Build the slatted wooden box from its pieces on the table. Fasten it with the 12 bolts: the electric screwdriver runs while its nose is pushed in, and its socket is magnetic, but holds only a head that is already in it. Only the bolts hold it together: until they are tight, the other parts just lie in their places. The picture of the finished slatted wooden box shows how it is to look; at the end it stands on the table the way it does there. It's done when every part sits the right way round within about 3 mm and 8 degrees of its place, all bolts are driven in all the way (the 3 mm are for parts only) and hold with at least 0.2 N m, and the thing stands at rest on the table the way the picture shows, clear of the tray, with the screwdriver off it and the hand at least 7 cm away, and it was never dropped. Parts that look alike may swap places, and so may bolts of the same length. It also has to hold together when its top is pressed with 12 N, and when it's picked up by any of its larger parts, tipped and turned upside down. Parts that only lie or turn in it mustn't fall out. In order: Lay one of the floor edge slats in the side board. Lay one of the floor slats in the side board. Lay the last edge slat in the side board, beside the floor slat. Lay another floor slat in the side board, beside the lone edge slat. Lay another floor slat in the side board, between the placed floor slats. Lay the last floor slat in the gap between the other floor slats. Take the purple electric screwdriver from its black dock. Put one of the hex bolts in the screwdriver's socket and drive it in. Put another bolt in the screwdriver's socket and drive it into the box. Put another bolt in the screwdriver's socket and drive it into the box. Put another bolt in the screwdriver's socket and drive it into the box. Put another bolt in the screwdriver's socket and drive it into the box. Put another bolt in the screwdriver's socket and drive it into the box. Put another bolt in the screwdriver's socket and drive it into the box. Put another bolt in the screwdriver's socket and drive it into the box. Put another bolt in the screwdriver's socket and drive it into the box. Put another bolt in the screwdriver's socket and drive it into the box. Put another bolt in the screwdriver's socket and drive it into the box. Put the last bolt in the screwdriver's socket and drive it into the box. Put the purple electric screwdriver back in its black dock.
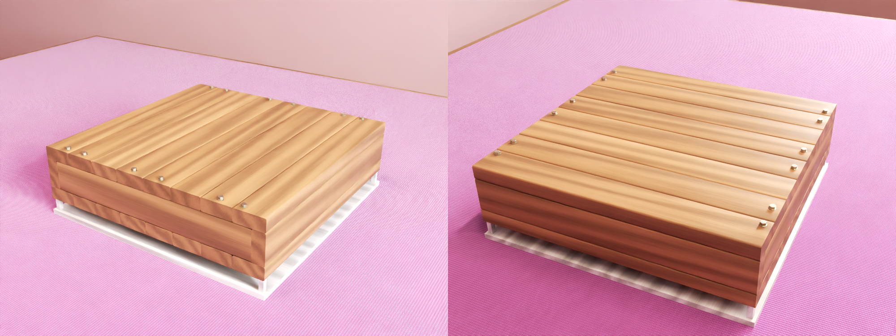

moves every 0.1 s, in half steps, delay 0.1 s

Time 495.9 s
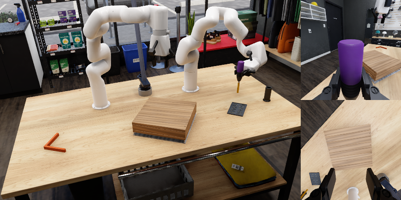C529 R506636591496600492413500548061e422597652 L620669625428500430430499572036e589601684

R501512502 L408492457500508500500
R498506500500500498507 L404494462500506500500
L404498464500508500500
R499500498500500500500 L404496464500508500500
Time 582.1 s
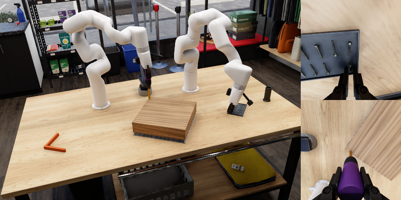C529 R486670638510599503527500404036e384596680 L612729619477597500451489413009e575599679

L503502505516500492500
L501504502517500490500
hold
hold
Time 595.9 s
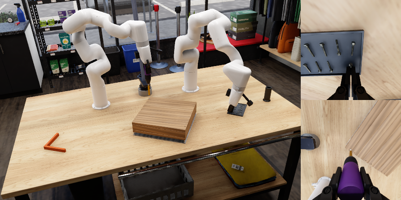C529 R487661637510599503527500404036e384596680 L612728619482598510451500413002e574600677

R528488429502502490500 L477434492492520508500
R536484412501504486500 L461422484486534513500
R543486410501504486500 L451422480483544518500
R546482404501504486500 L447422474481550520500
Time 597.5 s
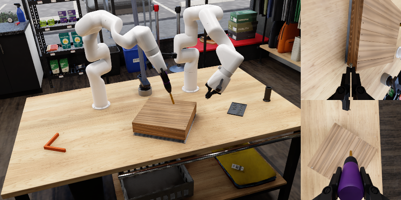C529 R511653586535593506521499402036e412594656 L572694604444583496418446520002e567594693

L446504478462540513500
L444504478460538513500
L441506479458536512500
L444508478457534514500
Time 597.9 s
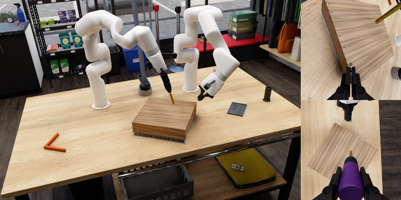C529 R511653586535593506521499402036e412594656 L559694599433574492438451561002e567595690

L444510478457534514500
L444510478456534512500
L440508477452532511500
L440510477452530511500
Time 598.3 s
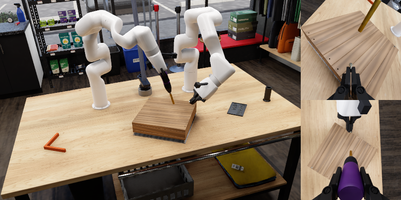C529 R511653586535593506521499402036e412594656 L547696595424564489461469587002e567596685

L444512478458526510500
L443512482467520508500
L446510487478512505500
L455510491489506501500
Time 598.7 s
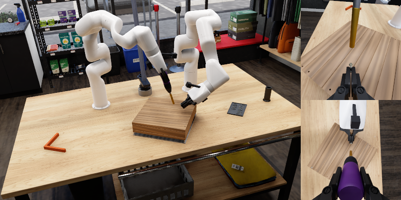C529 R511653586535593506521499402036e412594656 L534698590417555486481495598002e566598679

L467506494
L483502496
hold
hold
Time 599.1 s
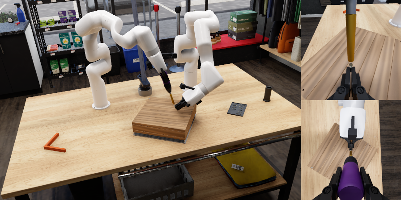C529 R511653586535593506521499402036e412594656 L527700589417554486484500599002e565598677

hold
hold
hold
hold
L500500500
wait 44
L498498500
L496496499
L496492499
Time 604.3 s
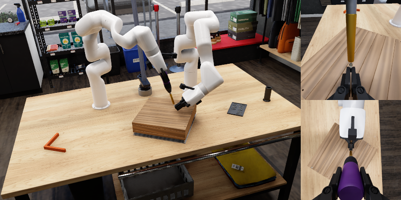C529 R511653586535593506521499402036e412594656 L527700589417554486483500599002e565598678

L498490500
L498490500
hold
L500498502
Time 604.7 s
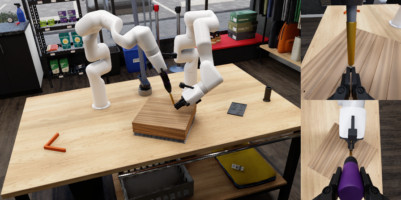C529 R511653586535593506521499402036e412594656 L526698588417554486483500599002e565598679

L500498500
L502496500
hold
L500498500
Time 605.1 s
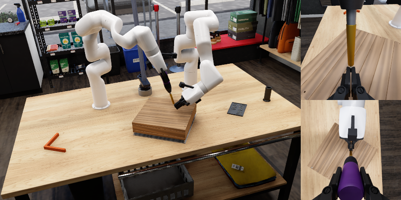C529 R511653586535593506521499402036e412594656 L526697588417554486483500599002e565598679

L500498500
L500496500
L500496500
L500498500
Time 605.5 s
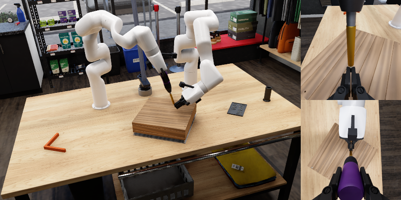C529 R511653586535593506521499402036e412594656 L526697589417554486483500599002e565598679

hold
hold
hold
R500498500
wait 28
L498500500500500500505
hold
hold
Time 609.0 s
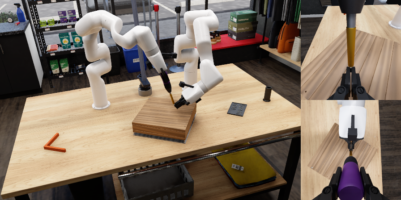C529 R511653586535593506521499402036e412594656 L526697588417554486483500599002e565598680

hold
L508498502
L521496505
L539492508
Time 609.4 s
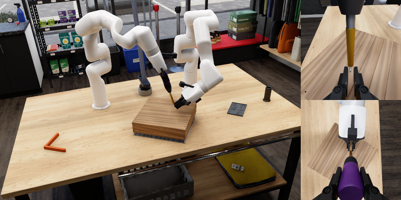C529 R511653586535593506521499402036e412594656 L527696589417554486483500599011e565598680

L549488510
L562490515498502493500
L576500525496506483500
R496498507 L593510533495508472500
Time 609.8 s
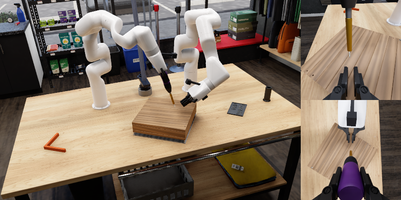C529 R511653586535593506521499402036e412594656 L538695592419556486484501599011e566597682

R489500518500500502500 L600518539493510463500
R479502536499500506500 L601524543490512458500
R468504554498500508500 L601526541490512456500
R459506568498500510500 L597526540493512455503
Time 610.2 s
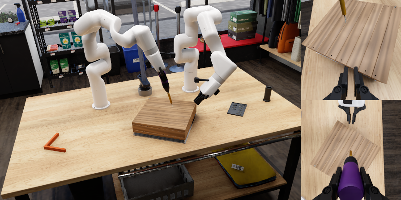C529 R508653591533594506521499402036e409593658 L559698600435575487493511599011e566595690

R451506581497500512500 L598524538495514453500
R447510590498500516500 L602524539495516453500
R447510590498500516500 L595526542496516456496
R445510587498500516500 L599528541497516454500
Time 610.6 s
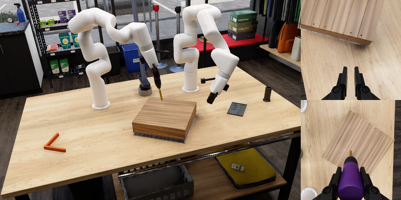C529 R497655608524597504521498402036e398593669 L579704608460591489507516599014e566593697

R447510588499500514500 L603526534499516454500
R453508581499500514500 L607522533499516454500
R459504568499500512500 L604520536501516455500
R469504550500500510500 L601524541503516455500
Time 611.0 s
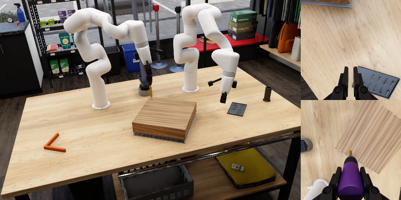C529 R487658626514599502521499402036e388595678 L601709616488599490523512597010e565593700

R483512529 L594528544505516456500
R493518513 L578538542503514464500
R499510504 L552548529502510474500
L530552522502506484500
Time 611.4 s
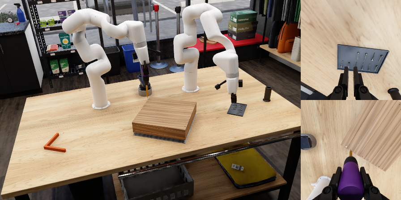C529 R483660631511599502521499402036e384597682 L619715624514599492535502594010e567593700

L510542511
L504528507
L500514502
hold
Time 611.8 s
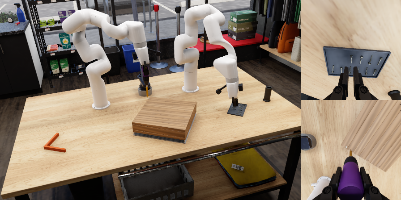C529 R484661631511599502521500402036e383597682 L621723626519598493537500593010e570594694

hold
hold
hold
hold
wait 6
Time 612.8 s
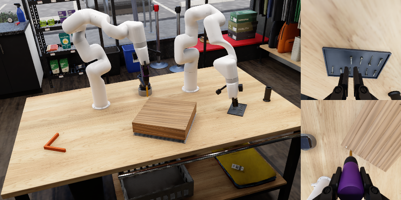C529 R484661631511599502521500402036e384597682 L621723626519598493537500593010e570594694

hold
hold
hold
hold
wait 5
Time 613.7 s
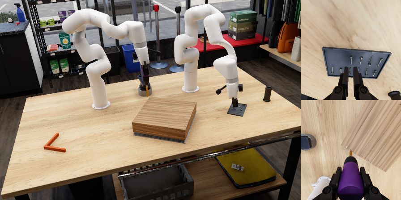C529 R484661631511599502521500402036e384597682 L621723626519598493537500593010e570594694

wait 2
R500500500
R502506500
R501508502
R500506502
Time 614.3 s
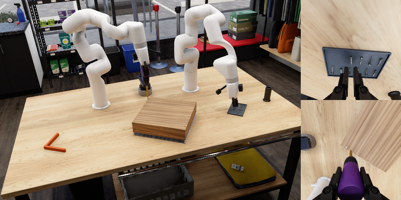C529 R484662631511599502521500402036e384597682 L621723626519598493537500593010e570594694

hold
hold
R500500498
hold
R498500500
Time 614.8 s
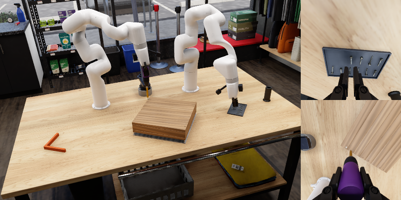C529 R484662631511599502521500402036e384597682 L621723626519598493537500593010e570594694

hold
hold
hold
hold
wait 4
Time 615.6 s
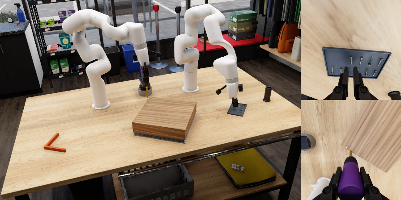C529 R484663631511599502521500402036e384597682 L621723626519598493537500593010e570594694

hold
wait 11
R502496500
hold
hold
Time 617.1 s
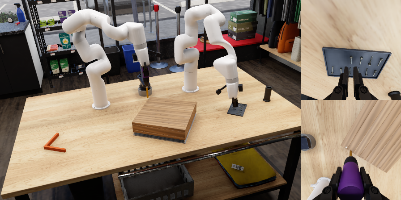C529 R484662631511599502521500402036e384597682 L621723626519598493537500593010e570594694

hold
hold
R500496500
hold
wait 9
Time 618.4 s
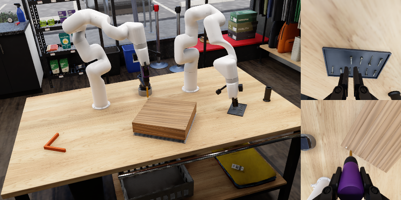C529 R484662631511599502521500402036e384597682 L621723626519598493537500593010e570594694

hold
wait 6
R500504500
R500508500
R500512500
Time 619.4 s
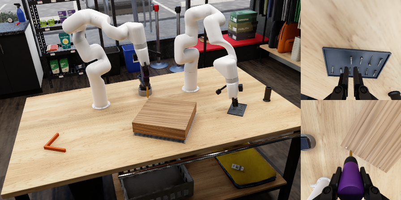C529 R484663631511599502521500402036e384597682 L621723626519598493537500593010e570594694

R500510500
R500510500
R500510500
R500510500
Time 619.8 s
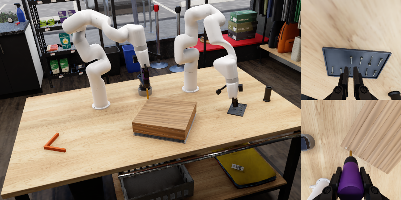C529 R484665631511599502521500402036e384597681 L621723626519598493537500593010e570594694

R500512500
R500510500
R498512501
hold
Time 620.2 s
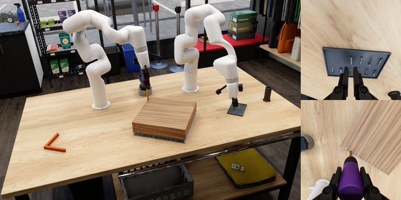C529 R484667631511599502521500402036e384596681 L621723626519598493537500593010e570594694

R498510501
R498510501
R498512501
hold
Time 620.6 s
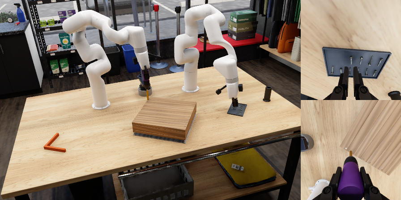C529 R484668632511599502521499402036e384597681 L621723626519598493537500593010e570594694

hold
hold
hold
hold
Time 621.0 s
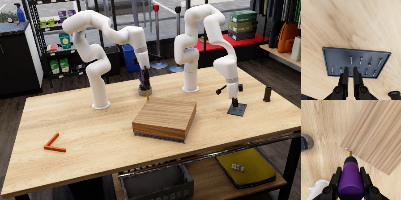C529 R484668632511599502521499402036e384597681 L621723626519598493537500593010e570594694

R498510500
R498512500
hold
hold
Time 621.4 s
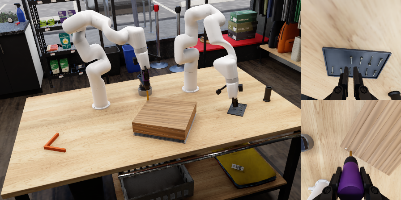C529 R484668631511599502521500402036e384597681 L621723626519598493537500593010e570594694

hold
R498512501
hold
hold
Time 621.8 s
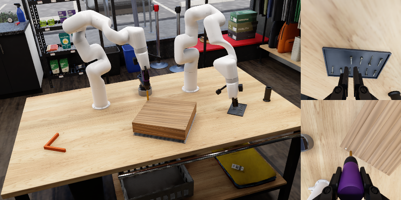C529 R484669632511599502521500402036e384597681 L621723626519598493537500593010e570594694

hold
hold
R498512501
hold
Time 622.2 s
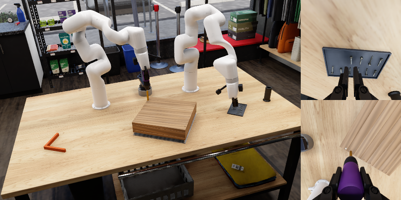C529 R484669632511599502521500402036e384597681 L621723626519598493537500593010e570594694

hold
hold
R498512501
hold
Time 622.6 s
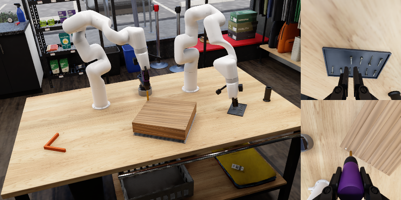C529 R484669632511599502521499402036e384597681 L621723626519598493537500593010e570594694

hold
hold
R498512500
hold
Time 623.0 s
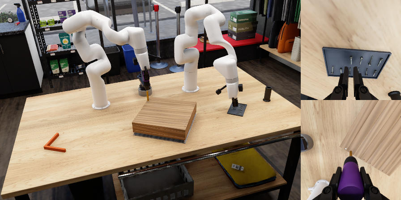C529 R484669632511599502521499402036e384597681 L621723626519598493537500593010e570594694

hold
hold
R496512501
hold
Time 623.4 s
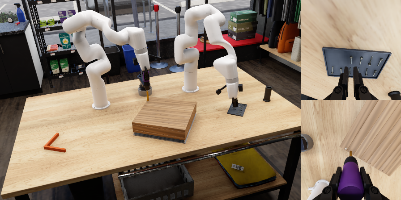C529 R484669631511599502521500402036e384596681 L621723626519598493537500593010e570594694

hold
hold
hold
R498512501
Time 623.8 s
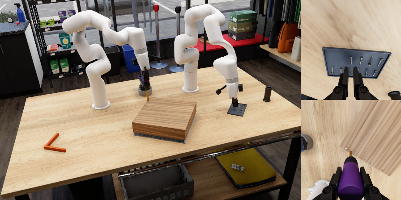C529 R484669632511599502521500402036e384597681 L621723626519598493537500593010e570594694

hold
hold
hold
L500502500
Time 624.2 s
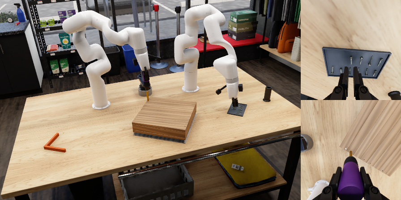C529 R484670632511599502521499402036e384597681 L621723626519598493537500593010e570594694

R498512501 L500504500
L500508502
L500512502
L501514502500498500500
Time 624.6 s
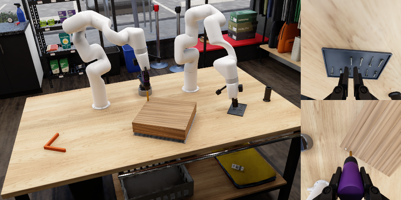C529 R484670632511599502521499402036e384597681 L621724626519598493537500593010e571594693

L502514499
R498512500 L502510499
L500510498
L500510500
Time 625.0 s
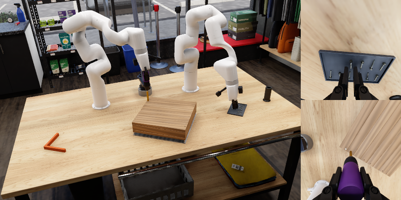C529 R484670632511599502521500402036e384597681 L621726626519598493536500593010e572595691

R496512501 L500512500
L500508500
L500508498
R498512501500500502500 L500506498
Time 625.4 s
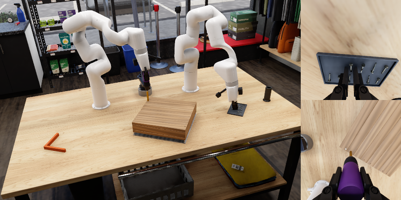C529 R484670632511599502521499402036e384597681 L621729626519598493536500593010e573596689

L500506500
L500500500
hold
hold
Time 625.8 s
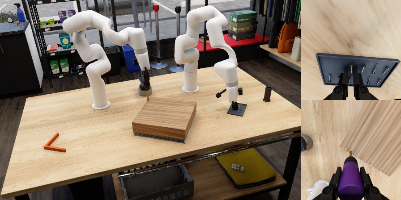C529 R484670632511599502521499402036e384597681 L621729626519598493536500593010e573596688

hold
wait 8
L500500500500500500495
R496504499 L500500502500500500495
R496494499 L500500502500500500495
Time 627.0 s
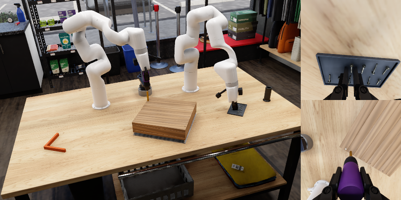C529 R484670632511599502521499402036e384597681 L621729626519598493536500593010e573596688

R496480499 L502500500500500500495
R498470500
R500458498 L500500500
R502464500
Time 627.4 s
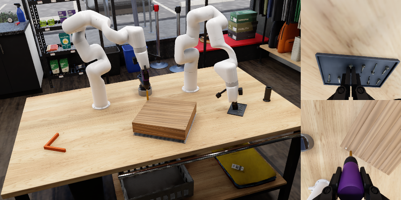C529 R484666632511599502521499402036e383597682 L621729626519598493536500593002e573596688

R500478502
R500488500
R500496500
hold
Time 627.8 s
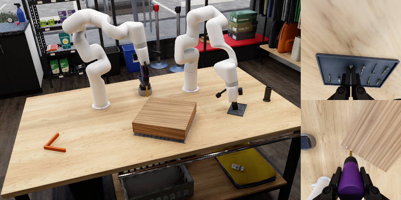C529 R484662632510599502521499402036e384597682 L621729626519598493536500593002e573596688

hold
hold
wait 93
R500498498 L500498500
R507496487500504498500 L500484498
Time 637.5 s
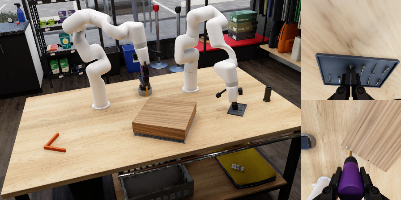C529 R484662632510599502521499402036e384597682 L621729626519598493536500593002e573596688

R515492473501510496500 L497470495500498502500
R525488457502516492500 L484460488499496506500
R535486443502522490500 L464458479499494514500
R545484427503526488500 L439462462498490526500
